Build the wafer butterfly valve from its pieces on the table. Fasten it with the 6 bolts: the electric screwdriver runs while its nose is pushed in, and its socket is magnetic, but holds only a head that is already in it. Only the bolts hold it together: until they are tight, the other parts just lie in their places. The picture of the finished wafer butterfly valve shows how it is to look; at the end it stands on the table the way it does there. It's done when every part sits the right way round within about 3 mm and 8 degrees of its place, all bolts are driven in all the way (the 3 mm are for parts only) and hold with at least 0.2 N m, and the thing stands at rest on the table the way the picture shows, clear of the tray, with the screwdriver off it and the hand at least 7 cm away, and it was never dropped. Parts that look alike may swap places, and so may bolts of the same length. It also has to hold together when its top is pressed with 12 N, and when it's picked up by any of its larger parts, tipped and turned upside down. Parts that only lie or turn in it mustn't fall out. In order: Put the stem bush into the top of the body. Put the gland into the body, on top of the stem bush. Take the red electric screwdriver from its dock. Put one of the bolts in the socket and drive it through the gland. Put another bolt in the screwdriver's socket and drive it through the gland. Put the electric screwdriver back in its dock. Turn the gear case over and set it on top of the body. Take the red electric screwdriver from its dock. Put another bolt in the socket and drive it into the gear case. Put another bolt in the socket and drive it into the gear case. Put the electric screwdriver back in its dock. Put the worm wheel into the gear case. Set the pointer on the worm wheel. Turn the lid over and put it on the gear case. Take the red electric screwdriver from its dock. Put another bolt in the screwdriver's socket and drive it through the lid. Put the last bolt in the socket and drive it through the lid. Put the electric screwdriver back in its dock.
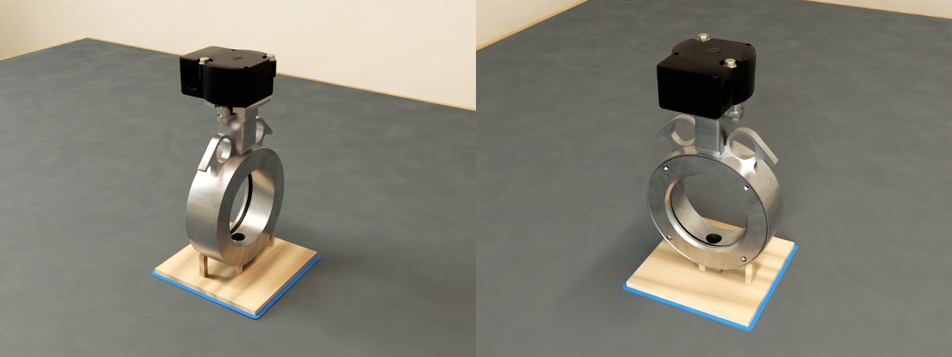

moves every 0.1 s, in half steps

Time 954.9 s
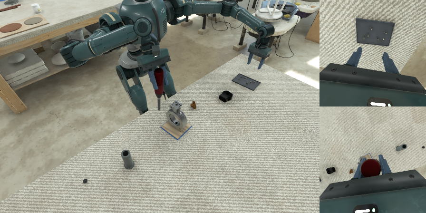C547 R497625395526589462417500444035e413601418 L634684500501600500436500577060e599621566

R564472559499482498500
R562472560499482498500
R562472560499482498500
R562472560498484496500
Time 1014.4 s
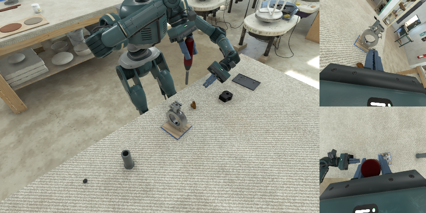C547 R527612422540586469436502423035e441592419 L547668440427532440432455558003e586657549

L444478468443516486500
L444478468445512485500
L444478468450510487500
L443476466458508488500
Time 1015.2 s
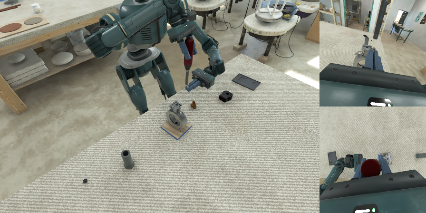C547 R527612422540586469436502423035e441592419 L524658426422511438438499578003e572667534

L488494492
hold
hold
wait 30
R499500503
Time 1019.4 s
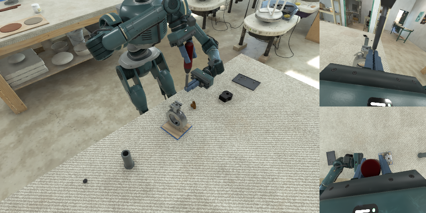C547 R527618423540586469436502423035e440594418 L523658425422511438438498578003e572667533

R500508500e498496501
hold
R500504500
R500504500
R500506500
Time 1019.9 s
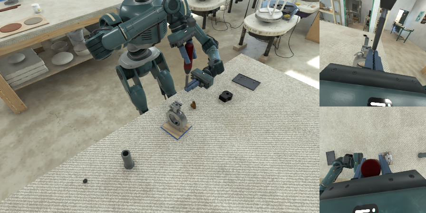C547 R527618423540586469436502423035e440593418 L523658425422512438438498578003e572666533

hold
R501506502
hold
hold
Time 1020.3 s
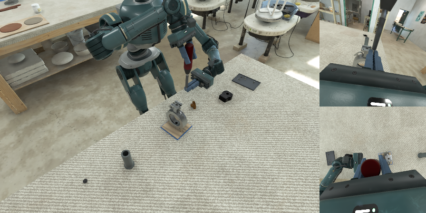C547 R527619423540586468436502423035e440593418 L523658425422512438438498578003e572666533

R500506500
R500508500
R500508500
R500508500
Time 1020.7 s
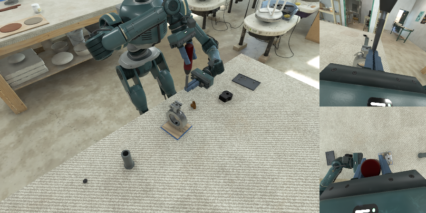C547 R527619423540586469436502423035e440594418 L523658425422511438438498578003e572666533

R500508500
hold
hold
R501500502
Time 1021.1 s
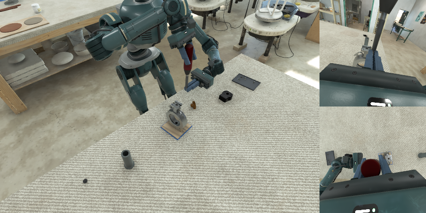C547 R527620423540586469436502423035e440594418 L523658425422511438438498578004e572667533

R501498502 L498496501498498501504
L500496500
L500498500500500500500
hold
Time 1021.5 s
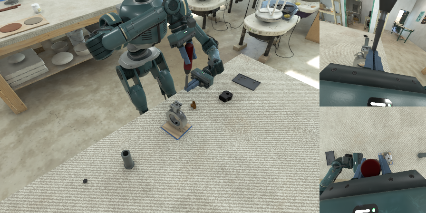C547 R527619423540586468436501423035e440594418 L523658425423511438437499578003e572667533

hold
hold
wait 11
L500498500498500501515
R500500500 L500498500498500501513
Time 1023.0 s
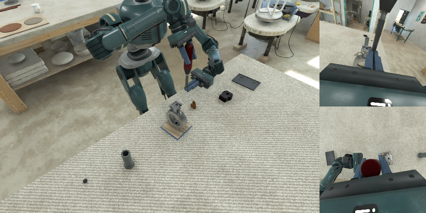C547 R527619423540586468436502423035e440594418 L523658425422511438437499578007e572667533

R500498500
hold
hold
hold
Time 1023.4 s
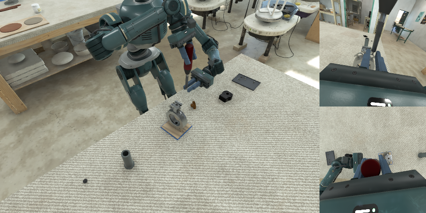C547 R527619423540586469436502423035e440594418 L523658425422511438437499578016e572667533

hold
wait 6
R500496500 L500502500502500499500
R498490501 L500504500503500497500
R497488497 L499508498504500494500
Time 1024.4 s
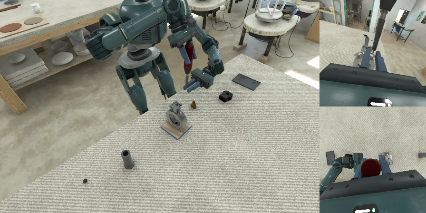C547 R527618423540586469436502423035e440593418 L523658425423512438437499578016e573666533

R492490486 L497510499506500493500
R485498472 L500510500506500493500
R479508457 L500510500506500493500
R475516448 L500510500505500496500
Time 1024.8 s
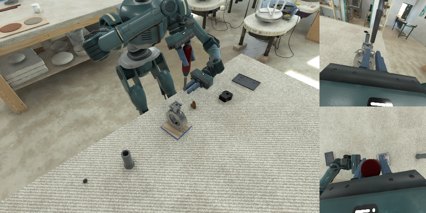C547 R524618417540586469436502423035e436595418 L523661425423519439437499578016e574664532

R471520445 L500506500503500497500
R474522450
R481522458
R490520472
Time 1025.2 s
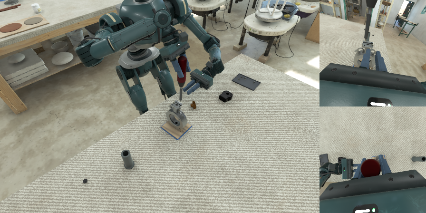C547 R519624406540586469436502423035e429600416 L523661425424521439437499578016e574664532

R494514487
R498508496
hold
hold
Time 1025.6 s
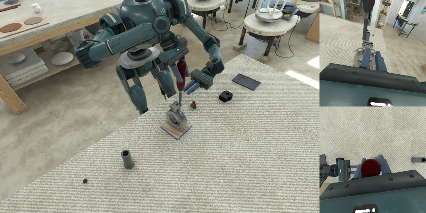C547 R519626404540586469436502423035e428601416 L523661425424521439437499578016e574664532

hold
hold
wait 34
R499502498
R497504499
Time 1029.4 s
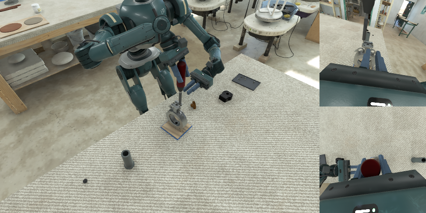C547 R519627404540586469436502423035e428601416 L523661425424521439437499578016e574664532

R498506501
R498506501
R500508500
R501508502
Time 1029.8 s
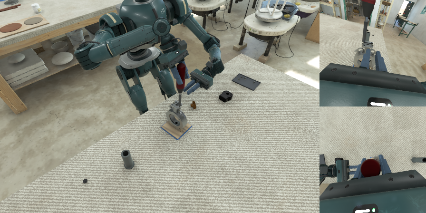C547 R518629404540586469436502423035e427602416 L523661425424521439437499578016e574664532

R501506502
R500506500
R500506500
R500508500
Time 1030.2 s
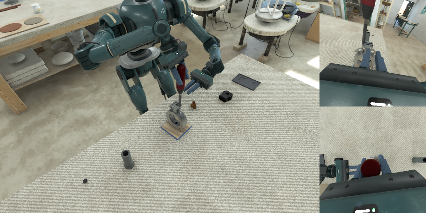C547 R518630404540586469436502423035e427603416 L523661425424521439437499578016e574664532

hold
R500498500
R500498500
hold
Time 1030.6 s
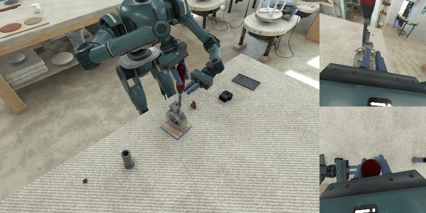C547 R518630404540586469436502423035e427603416 L523662425424521439437499578016e574664532

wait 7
R500502500
R500506500
R500508500
R501510502
R501510502
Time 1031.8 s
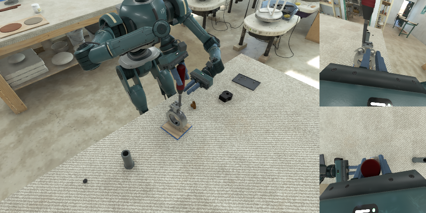C547 R518630404540586468436502423035e427603416 L523661425424521439437499578016e574664532

R502510499
R502510499
R502510499
R500510500
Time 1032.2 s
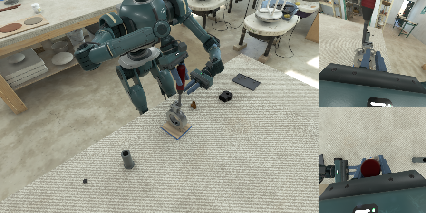C547 R518631404540586468436501423035e427603416 L523661425424521439437499578016e574664532

R502510499
R502512499
hold
R500512500
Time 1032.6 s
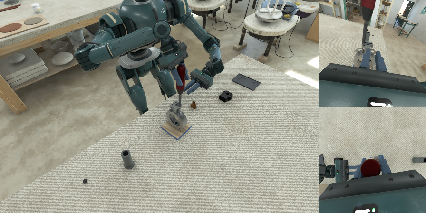C547 R518631404540586468436502423035e427603416 L523661425424521439437499578016e574664532

hold
R500514500
hold
R501516497
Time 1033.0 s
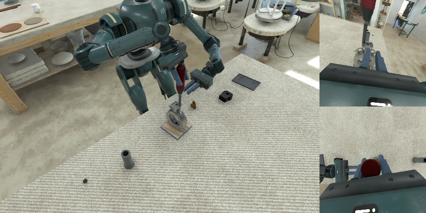C547 R518631405540586468436502423035e426604416 L523661425424521439437499578016e574664532

hold
R501516497
hold
R502518499
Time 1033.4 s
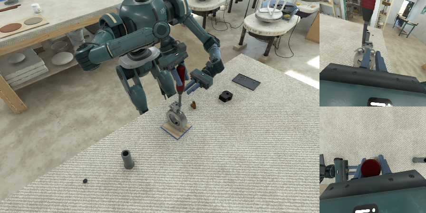C547 R518631404540586468436502423035e426604416 L523661425424521439437499578016e574664532

hold
R502518499
hold
R502518499
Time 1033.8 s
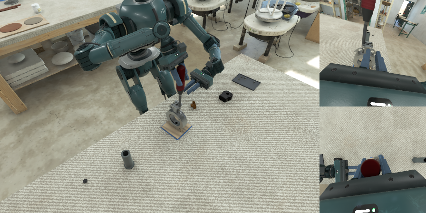C547 R518631405540586468436501423035e427604416 L523661425424521439437499578016e574664532

hold
R502518499
hold
hold
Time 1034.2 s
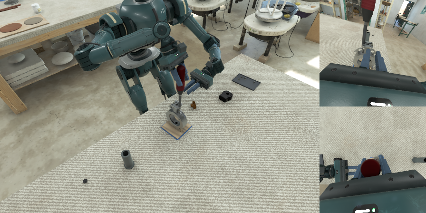C547 R518631405540586468436501423035e427604416 L523661425424521439437499578016e574664532

hold
hold
hold
hold
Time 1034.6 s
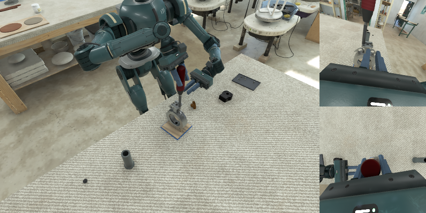C547 R518632405540586468436501423035e427604416 L523661425424521439437499578016e574664532

hold
hold
hold
hold
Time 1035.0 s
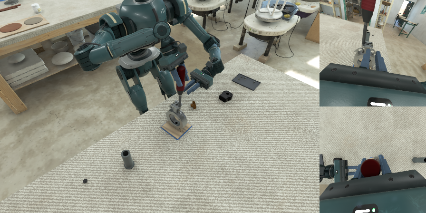C547 R518632405540586468436501423035e427604416 L523661425424521439437499578016e574664532

hold
hold
hold
R501512497
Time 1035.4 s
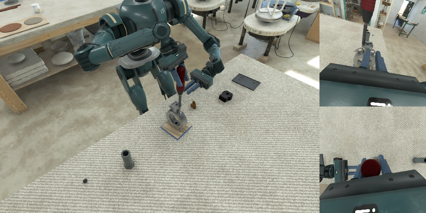C547 R518632404540586468436501423035e427604416 L523661425424521439437499578016e574664532

R501508497
R502502499
R500498500
R500498500
